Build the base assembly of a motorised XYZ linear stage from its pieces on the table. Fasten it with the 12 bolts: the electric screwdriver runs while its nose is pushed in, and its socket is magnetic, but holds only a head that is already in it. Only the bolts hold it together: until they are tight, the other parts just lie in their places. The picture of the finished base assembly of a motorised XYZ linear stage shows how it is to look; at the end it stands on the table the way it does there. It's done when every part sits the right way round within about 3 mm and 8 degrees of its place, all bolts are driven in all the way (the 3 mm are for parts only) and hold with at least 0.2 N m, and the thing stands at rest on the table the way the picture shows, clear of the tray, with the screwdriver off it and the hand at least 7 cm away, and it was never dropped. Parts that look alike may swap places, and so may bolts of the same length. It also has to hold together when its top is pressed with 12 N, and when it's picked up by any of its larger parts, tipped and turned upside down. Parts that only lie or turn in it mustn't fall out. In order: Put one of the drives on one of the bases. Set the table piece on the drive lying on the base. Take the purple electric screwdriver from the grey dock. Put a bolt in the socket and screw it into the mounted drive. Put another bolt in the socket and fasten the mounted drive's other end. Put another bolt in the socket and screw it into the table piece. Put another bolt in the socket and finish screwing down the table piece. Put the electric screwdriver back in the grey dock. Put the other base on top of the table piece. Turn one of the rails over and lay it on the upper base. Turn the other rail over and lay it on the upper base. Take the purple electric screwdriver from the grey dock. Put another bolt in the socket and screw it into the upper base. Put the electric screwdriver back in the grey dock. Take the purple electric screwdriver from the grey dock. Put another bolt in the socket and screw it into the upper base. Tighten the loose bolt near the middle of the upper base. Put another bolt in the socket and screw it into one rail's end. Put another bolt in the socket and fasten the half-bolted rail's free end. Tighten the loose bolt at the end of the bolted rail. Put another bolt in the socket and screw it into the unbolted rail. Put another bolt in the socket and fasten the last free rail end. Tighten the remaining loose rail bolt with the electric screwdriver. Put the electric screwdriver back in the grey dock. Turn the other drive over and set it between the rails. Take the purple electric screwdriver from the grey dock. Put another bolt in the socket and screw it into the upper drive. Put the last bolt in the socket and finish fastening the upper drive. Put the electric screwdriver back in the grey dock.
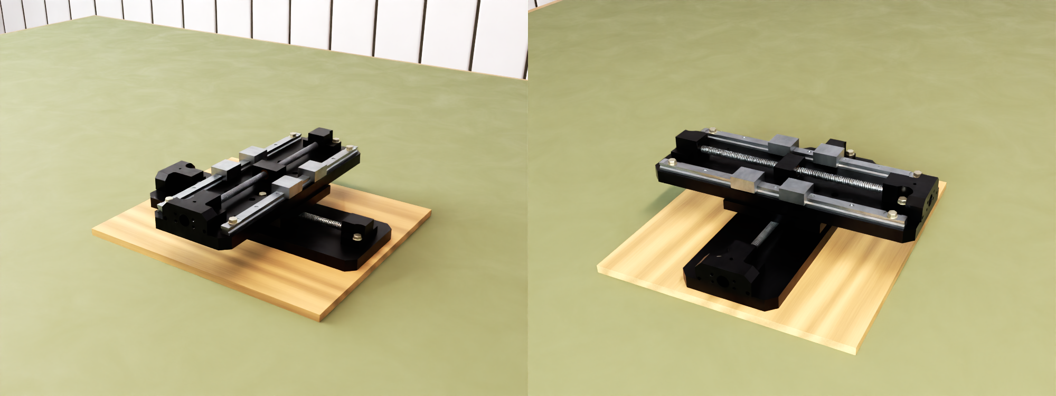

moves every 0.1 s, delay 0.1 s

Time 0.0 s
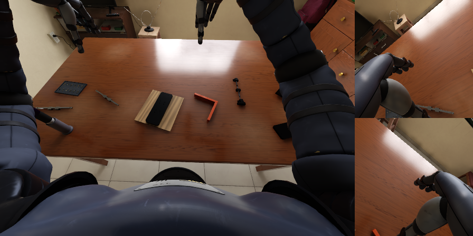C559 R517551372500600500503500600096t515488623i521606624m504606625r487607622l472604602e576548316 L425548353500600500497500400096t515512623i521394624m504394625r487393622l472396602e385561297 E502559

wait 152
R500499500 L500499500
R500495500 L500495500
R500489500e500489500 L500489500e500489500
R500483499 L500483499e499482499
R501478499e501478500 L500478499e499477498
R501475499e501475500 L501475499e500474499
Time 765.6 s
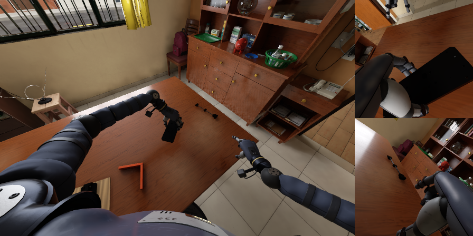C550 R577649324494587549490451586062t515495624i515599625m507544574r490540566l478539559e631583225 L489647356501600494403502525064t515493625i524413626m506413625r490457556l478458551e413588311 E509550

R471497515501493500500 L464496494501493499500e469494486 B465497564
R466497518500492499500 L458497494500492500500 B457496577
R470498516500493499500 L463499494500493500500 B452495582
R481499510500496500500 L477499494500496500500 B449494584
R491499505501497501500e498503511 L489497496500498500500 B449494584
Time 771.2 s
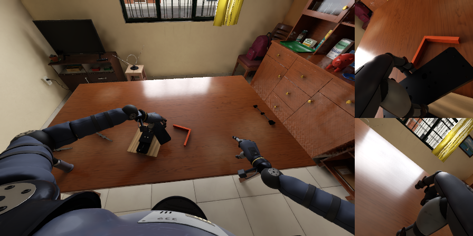C550 R578649325494587549490450586062t515495624i515599625m507544574r490540566l478539559e631583226 L467648353502600500418502443064t515492624i523413626m506413625r490457556l478458551e386584292 E509550

L475501497501472501500
L475503497501472501500
L475505498501472501500e493503486
L476509498501473501500
L478513498500475502500
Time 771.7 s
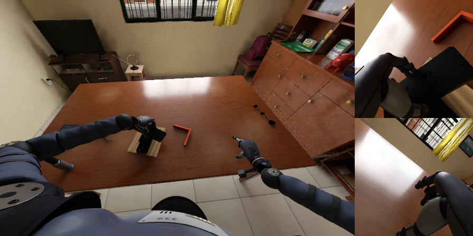C550 R578650325494587549490450586062t515495624i515599625m507544574r490540566l478539559e631583226 L453651351500600502457502410064t515492624i523413626m506413625r490457556l478458551e379585283 E509550

L483517498500480501500
L491518499500489501500
L497516499
L500508499
hold
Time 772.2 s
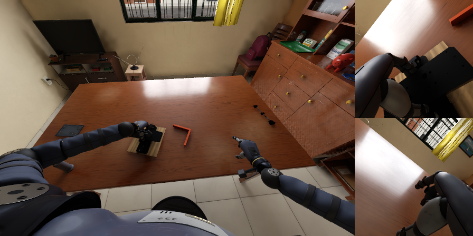C550 R578650324494587549490450586062t515495624i515599625m507544574r490540566l478539559e631583226 L447659351498600502480501402064t515492624i523413626m506413625r490457556l478458551e380590279 E509550

hold
hold
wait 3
Lt501460491
hold
hold
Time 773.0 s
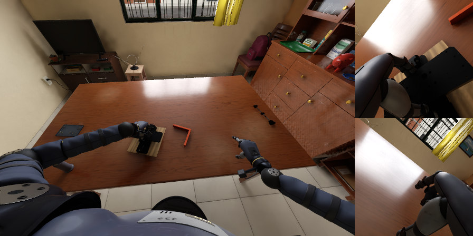C550 R578650324494587549490450586062t515495624i515599625m507544574r490540566l478539559e631583226 L447660351498600502479501402064t515492624i523413626m506413625r490457556l478458551e380590279 E509550

Lt502460491
hold
hold
hold
hold
hold
hold
hold
hold
hold
Lt503460491
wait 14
Li499520498
L500500498
L500501497501499500500
L500501495502498501500i499519498
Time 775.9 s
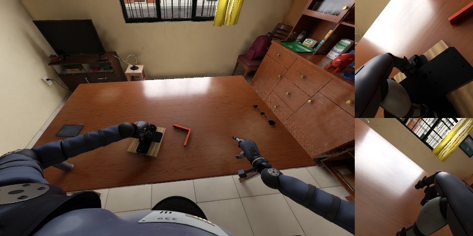C550 R578650324494587549490450586062t515495624i515599625m507544574r490540566l478539559e631583226 L447660350498600502479501402064t515492624i523413626m506413625r490457556l478458551e380590279 E509550

L500501495
L500501496
hold
hold
L500498500
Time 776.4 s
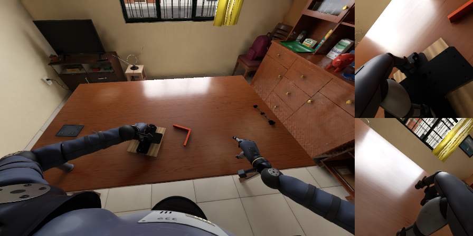C550 R578650324494587549490450586062t515495624i515599625m507544574r490540566l478539559e631583226 L447661349497600503481503402064t515492624i523413626m506413625r490457556l478458551e380591278 E509550

hold
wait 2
L500500500t503460491
L500502500
hold
L500500499
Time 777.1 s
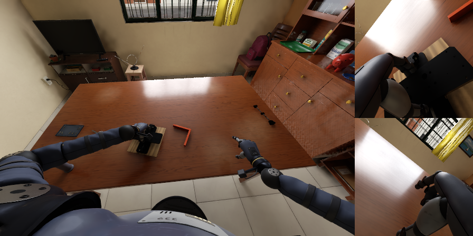C550 R578650324494587549490450586062t515495624i515599625m507544574r490540566l478539559e631583226 L447662349497600503481503402064t515492624i523413626m506413625r490457556l478458551e380591278 E509550

L499499500
L499500500
hold
L501499501
L502500501
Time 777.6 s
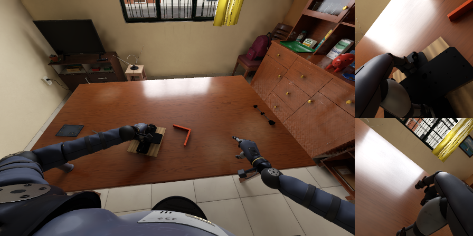C550 R578650325494587549490450586062t515495624i515599625m507544574r490540566l478539559e631583226 L447662349497600503481503402064t515493624i524413626m506413625r490457556l478458551e380592278 E509550

L502500500
L501500499i499518499
L501500498
L500501498
L497507497t503459489i499521496m500523495
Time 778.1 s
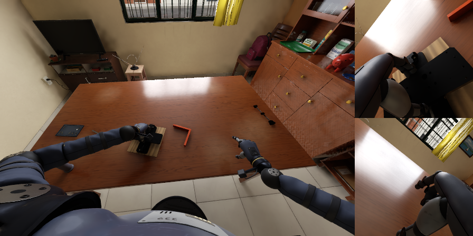C550 R578650325494587549490450586062t515495624i515599625m507544574r490540566l478539559e631583226 L448661349498600504481504402053t515487624i523419626m506419624r490457556l478458551e380592278 E509550

L497505498t502474493i499515497m500519496
L497505499t500484497i499511498m500515498l500500499
L498505499t499491499i500507499m499511499
L499504498t499495500i500504499m499508499
Lt499510503i501500501m500496502r500501502l500501502
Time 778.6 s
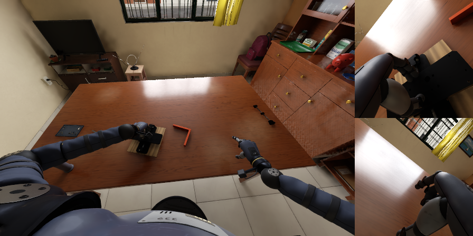C550 R578650325494587549490450586062t515495624i515599625m507544574r490540566l478539559e631583226 L447660349498600503481502402026t516469622i523427625m506431624r490457555l478458551e379591278 E509550

Lt499517503i501496501m500492502r500502507l500502506
L500500500500500500500t499519503i501496501r500502507l500502506
L499501500t499521502m500496500r500501506l500501505
Lt499516501i500499500r500501505l500501504
Lt499510500
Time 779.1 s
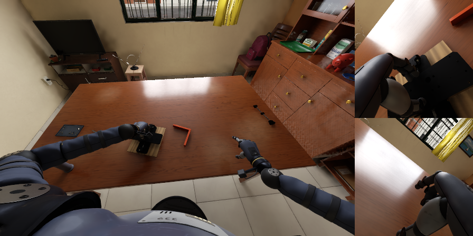C550 R578650325494587549490450586062t515495624i515599625m507544574r490540566l478539559e631583226 L447659350498600504481504402045t515483625i524423626m506424626r490459563l478460557e379591278 E509550

hold
Lt500498500
Lt501496500
L500503498t501495499
L499508496499500501500t501494499i500501500
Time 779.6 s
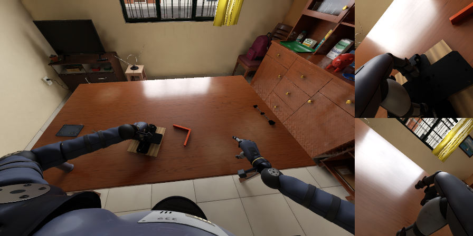C550 R578650325494587549490450586062t515495624i515599625m507544574r490540566l478539559e631583226 L447660350498600504481503402052t514490625i524423626m506423625r490460566l478461559e380591278 E509550

Lt501494499
L500506497t501494500
hold
L500505499t501495500i500505499
Lt501494500
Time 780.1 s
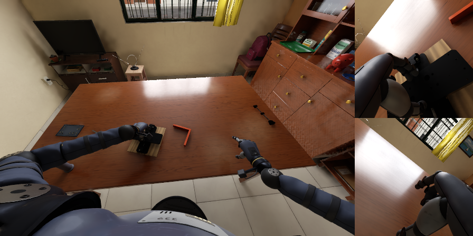C550 R578650325494587549490450586062t515495624i515599625m507544574r490540566l478539559e631583226 L447660349497600504481504402049t514486624i524420626m506423625r490460566l478461559e380591278 E509550

Li500506499
Lt501494500
Lt502493500e503508495
Li499505500
Lt502492499i499505500
L500506500
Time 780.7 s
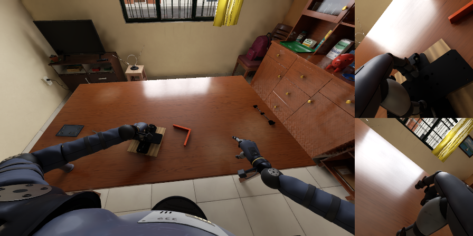C550 R578650325494587549490450586062t515495624i515599625m507544574r490540566l478539559e631583226 L447660349497600503481503402046t514485625i524424625m506423625r490460566l478461559e380593277 E509550

Li500503500
Li500502500
Lt503491499
hold
Li500501501
Lt503490499
hold
Lt503490499i501500500
hold
Lt503489499
Lt503489499
Lt502492499i499500500
Li499499500
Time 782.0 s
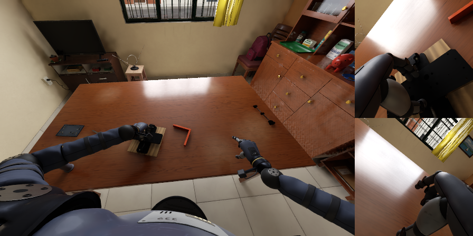C550 R578650325494587549490450586062t515495624i515599625m507544574r490540566l478539559e631583226 L447660349497600504481503402045t515483624i524424625m506423625r490460566l478461559e380593277 E509550

hold
hold
Lt501493500
hold
Li500499501
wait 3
Li501498500
hold
hold
Lt500494499
hold
hold
Li501498501
hold
hold
Lt499494499
hold
Li500497501
hold
hold
Li501496500
hold
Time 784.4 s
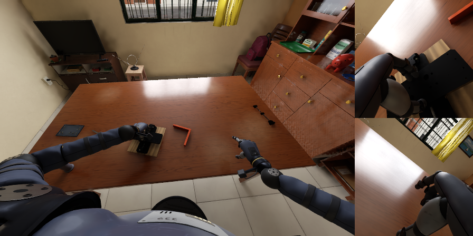C550 R578650325494587549490450586062t515495624i515599625m507544574r490540566l478539559e631583226 L447660349497600504481504402045t515483624i523424625m506423625r490460566l478461559e380593277 E509550

Lt499494499
hold
Lt499495499
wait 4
Li501496501
Lm500501500
hold
hold
Lt498495500
Lm500499500
hold
Li502495500
hold
hold
hold
L500502501t499500499i501491501m500495500
L500495501t499501499
L500486501t499506499i500488500m500492500
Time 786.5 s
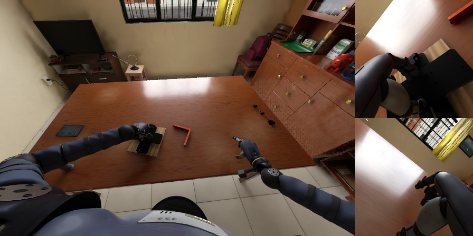C550 R578650325494587549490450586062t515495624i515599625m507544574r490540566l478539559e631583226 L447660349497600503481503402049t514483624i525418626m506420625r490460566l478461559e380593276 E509550

L500478501t500514500i499491499m500490500
L500478500t501511501i499497500m500494500
L500484500t501512501i499496500m500492500
L500492500
L500497500
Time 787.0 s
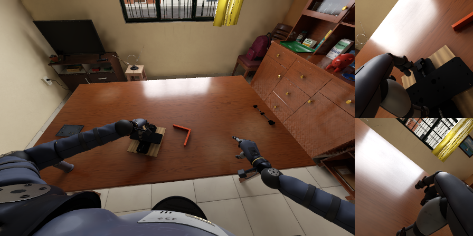C550 R578650325494587549490450586062t515495624i515599625m507544574r490540566l478539559e631583226 L447651349497600503481502402075t515498625i524407626m506409625r490460566l478461559e378589277 E509550

hold
Lm500499500
hold
hold
hold
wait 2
